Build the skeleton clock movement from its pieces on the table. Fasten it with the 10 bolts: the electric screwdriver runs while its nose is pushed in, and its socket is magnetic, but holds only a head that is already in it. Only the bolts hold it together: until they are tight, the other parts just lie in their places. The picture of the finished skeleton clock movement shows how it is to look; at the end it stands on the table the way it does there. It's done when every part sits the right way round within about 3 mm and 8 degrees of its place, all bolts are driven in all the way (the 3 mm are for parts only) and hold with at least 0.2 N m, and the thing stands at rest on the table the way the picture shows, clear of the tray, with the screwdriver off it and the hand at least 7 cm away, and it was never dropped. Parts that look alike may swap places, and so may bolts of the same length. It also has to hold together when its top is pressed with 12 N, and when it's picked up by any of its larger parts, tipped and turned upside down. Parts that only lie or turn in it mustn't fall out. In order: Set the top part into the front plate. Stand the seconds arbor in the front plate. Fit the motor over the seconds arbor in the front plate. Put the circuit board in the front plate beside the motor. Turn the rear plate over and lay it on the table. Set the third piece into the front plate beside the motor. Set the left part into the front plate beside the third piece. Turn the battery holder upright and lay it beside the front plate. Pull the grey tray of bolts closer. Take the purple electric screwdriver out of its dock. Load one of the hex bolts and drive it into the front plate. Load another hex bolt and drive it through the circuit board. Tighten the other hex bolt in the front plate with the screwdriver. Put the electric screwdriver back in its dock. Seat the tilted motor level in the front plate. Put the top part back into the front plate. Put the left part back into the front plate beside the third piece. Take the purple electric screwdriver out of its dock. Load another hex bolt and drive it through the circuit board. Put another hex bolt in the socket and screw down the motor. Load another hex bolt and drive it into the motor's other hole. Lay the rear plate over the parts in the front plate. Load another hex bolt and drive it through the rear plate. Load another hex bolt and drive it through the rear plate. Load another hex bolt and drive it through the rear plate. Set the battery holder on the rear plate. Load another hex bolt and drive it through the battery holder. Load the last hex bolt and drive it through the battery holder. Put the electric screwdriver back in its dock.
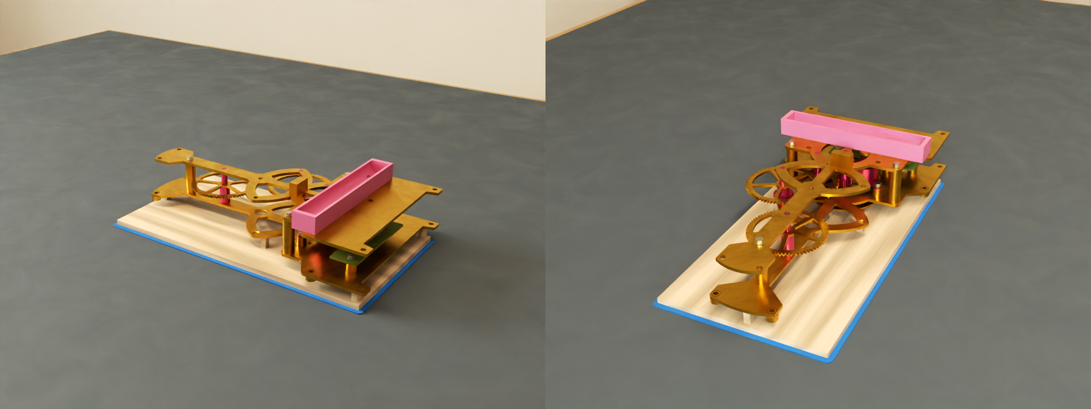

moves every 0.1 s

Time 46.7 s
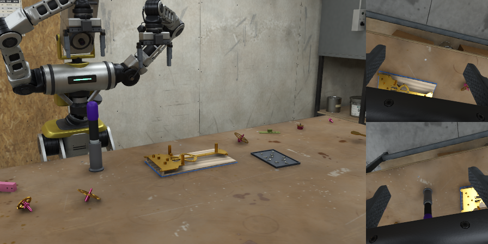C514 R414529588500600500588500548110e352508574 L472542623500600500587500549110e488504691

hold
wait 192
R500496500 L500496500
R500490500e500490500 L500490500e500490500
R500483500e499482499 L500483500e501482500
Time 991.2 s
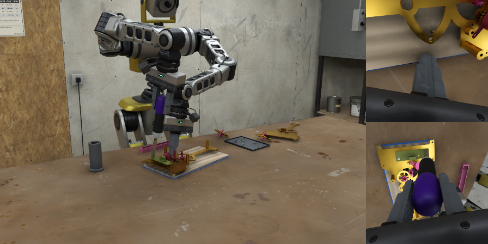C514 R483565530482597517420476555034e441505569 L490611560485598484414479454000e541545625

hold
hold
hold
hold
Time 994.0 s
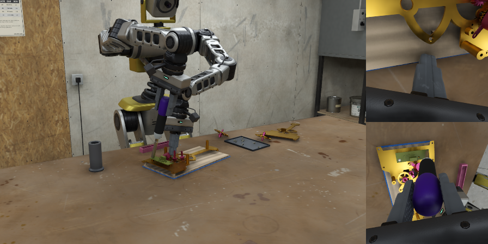C514 R485566528477595521421469553034e451510571 L490611560485598484414479454000e541545625

hold
hold
R500503498
hold
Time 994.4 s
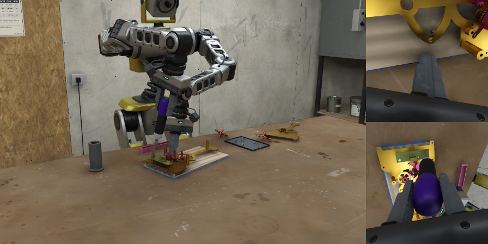C514 R485566528477595521421469553033e452510571 L490611560485598484414479454000e541545625

hold
hold
hold
hold
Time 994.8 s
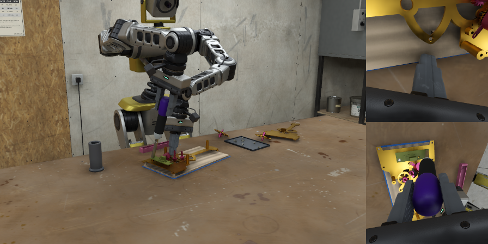C514 R485566528477595521421469553034e452510571 L490611560485598484414479454000e541545625

hold
R500504498
R500502498
R501501498
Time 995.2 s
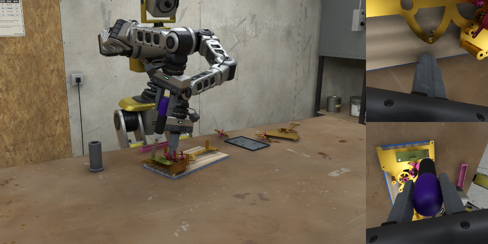C514 R485566528477595521421469553033e452510571 L490611560485598484414479454000e541545625

R502499497
R502498497501500502500
R502497497
hold
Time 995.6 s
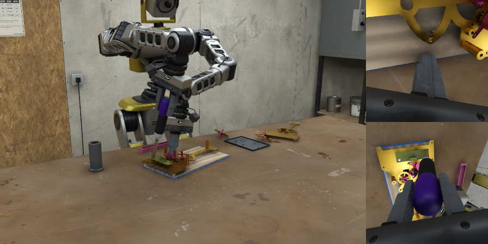C514 R486566528476595522422468553034e455512572 L490611560485598484414479454000e541545625

hold
hold
hold
hold
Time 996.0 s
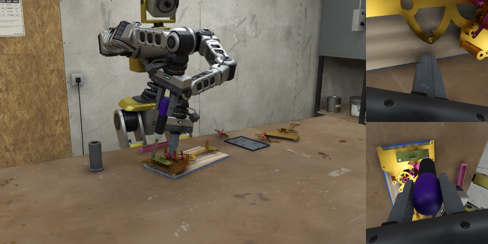C514 R486565528476595522422468553034e454512572 L490611560486598484414479454000e541545625

hold
hold
hold
hold
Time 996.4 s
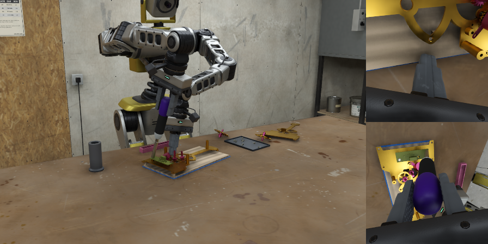C514 R486565528476595522422468553034e455512572 L490611560485598484414479454000e541544625

hold
hold
hold
hold
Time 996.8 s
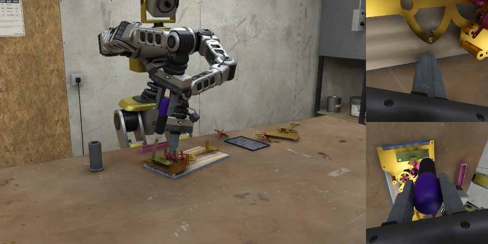C514 R486565528476595522422468553034e455512572 L490611560485598484414479454000e541545625

hold
hold
hold
hold
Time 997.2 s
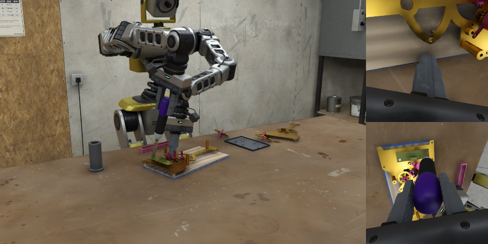C514 R486565528476595522422468553034e455512572 L490611560485598484414479454000e541545625

hold
hold
hold
hold
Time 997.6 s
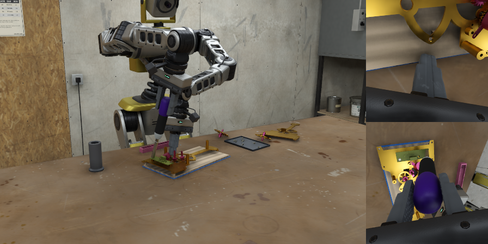C514 R486565528476595522422468553034e455511572 L490611560485598484414479454000e541545625

hold
hold
hold
hold
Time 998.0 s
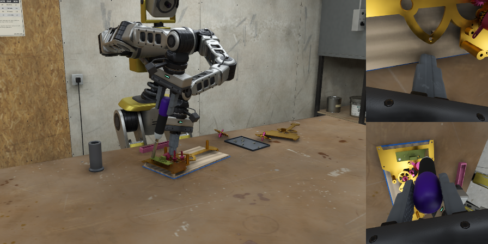C514 R486565528476595522422468553034e455511572 L490611560485598484414479454000e541545625

hold
hold
hold
hold
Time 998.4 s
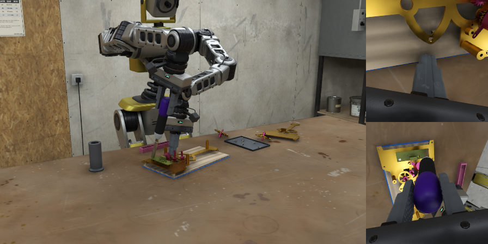C514 R486564528476595522422468553034e455512572 L490611560485598484414479454000e541545625

hold
hold
hold
hold
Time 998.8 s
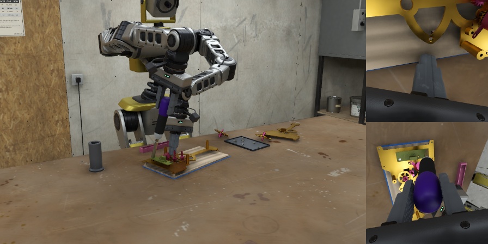C514 R486564528476595522422468553034e455511572 L490611560485598484414479454000e541545625

hold
hold
hold
hold
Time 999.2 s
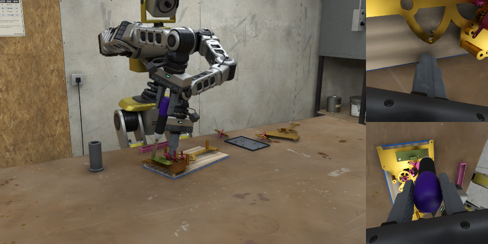C514 R486564528476595522422468553034e455512573 L490611560485598484414479454000e541545625

hold
hold
hold
hold
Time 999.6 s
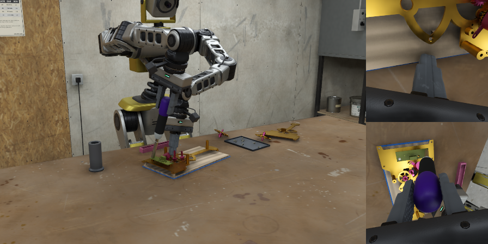C514 R486564528476595522422468553034e455512573 L490611560485598484414479454000e541545625

hold
hold
hold
hold
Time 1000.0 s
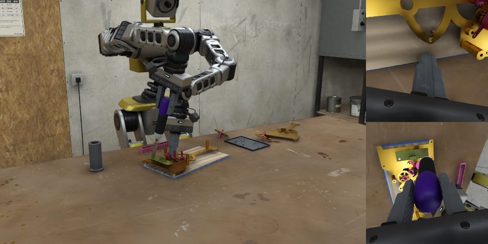C514 R486564528476595521422468553033e455511572 L490611560485598484414479454000e541545625

R500503499
R501502499
hold
hold
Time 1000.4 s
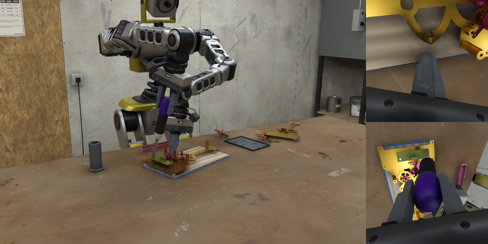C514 R486564528476595521421468553034e455511572 L490611560485598484414479454000e541545625

hold
hold
R500503498
hold
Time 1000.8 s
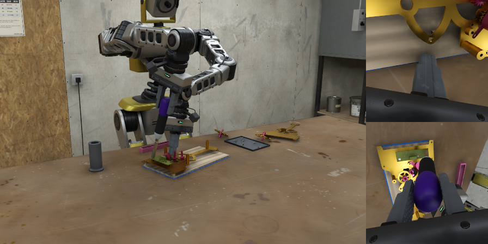C514 R486564528476595522422468553034e455511573 L490611560485598484414479454000e541545625

hold
hold
R500503499
R501502498
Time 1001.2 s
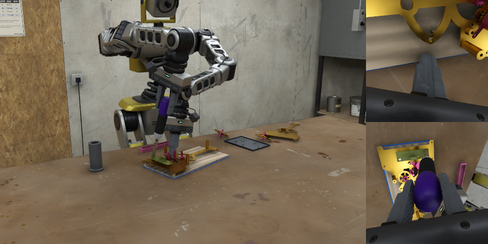C514 R486564528476595521422468553034e455511572 L490611560485598484414479454000e541545625

R501499497
R501496497
R502495497
hold
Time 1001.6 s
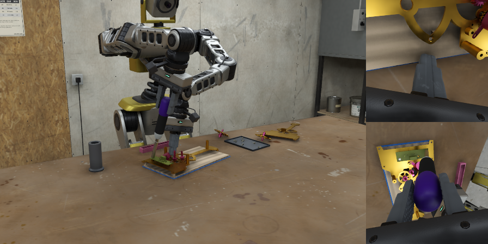C514 R486564527476594522422467553034e458513573 L490611560486598484414480454000e541545625

hold
hold
hold
hold
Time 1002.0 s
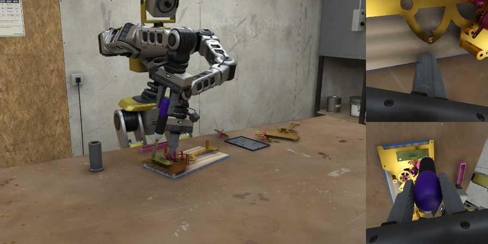C514 R486564527476594522422468553034e458513574 L490611560486598484414479454000e541545625

hold
hold
hold
R501498498
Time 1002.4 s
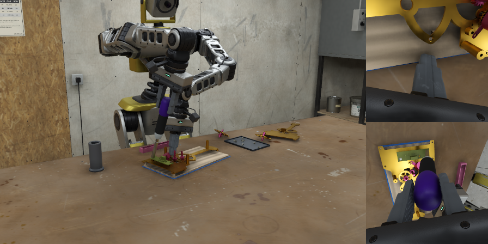C514 R486564527476595521421468553034e458512573 L490611560486598484414479454000e541545625

R501497498
hold
hold
hold
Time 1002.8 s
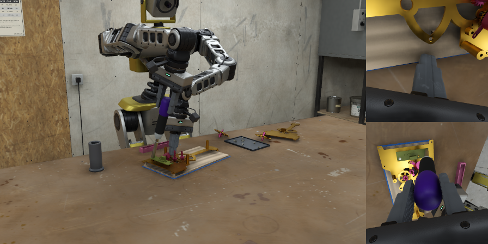C514 R486563527476594522422467553034e459513574 L490611560485598484414479454000e541545625

hold
hold
hold
hold
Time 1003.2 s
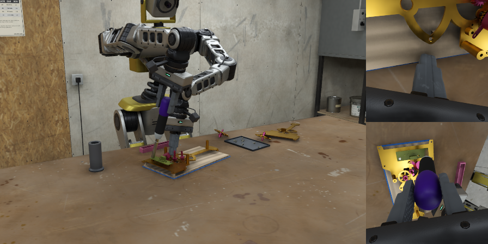C514 R486563527476594522422467553034e459513574 L490611560485598484414479454000e541545625

hold
hold
hold
hold
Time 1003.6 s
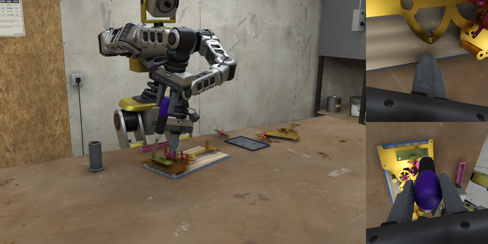C514 R486563527476594522422467553034e459513574 L490611560485598484414479454000e541545625

hold
hold
hold
hold
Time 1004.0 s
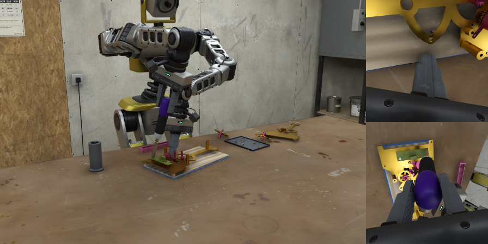C514 R486563527476594522422467553034e459513574 L490611560485598484414479454000e541545625

hold
hold
R501500498
hold
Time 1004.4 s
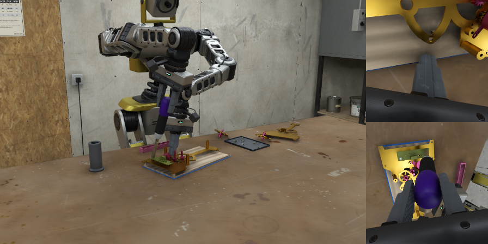C514 R486563527476595522422468553034e458512574 L490611560485598484414479454000e541545625

hold
hold
hold
hold
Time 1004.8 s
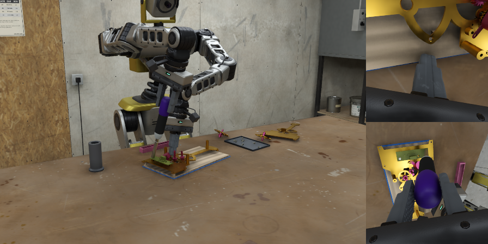C514 R486563527476595522422468553034e458513574 L490611560485598484414479454000e541545625

hold
hold
R500502499
R501501498
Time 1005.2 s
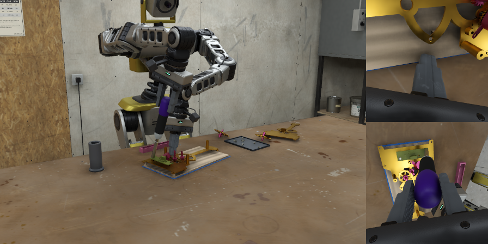C514 R486563527476595522422468553034e458512574 L490611560485598484414479454000e541545625

hold
R500502498
R500501498
hold
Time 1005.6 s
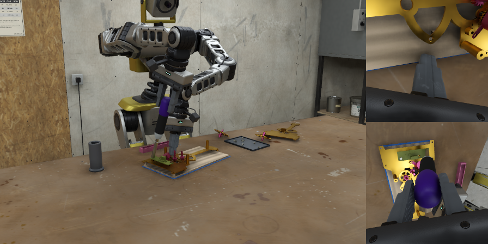C514 R486563527476595521421468553034e458512574 L490611560485598484414479454000e541545625

hold
hold
R501502499
hold
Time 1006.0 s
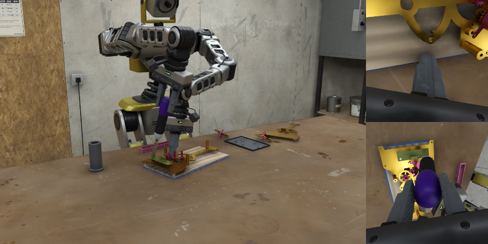C514 R486562527476595521422468553034e458512574 L490611560485598484414479454000e541545625

hold
hold
hold
hold
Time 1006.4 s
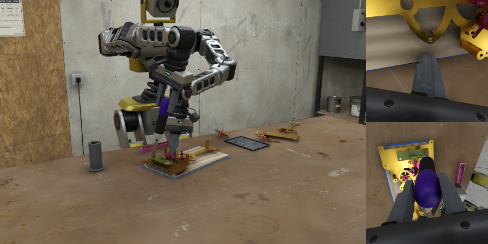C514 R486562527476595521421468553033e458512574 L490611560485598484414479454000e541545625

hold
hold
hold
hold
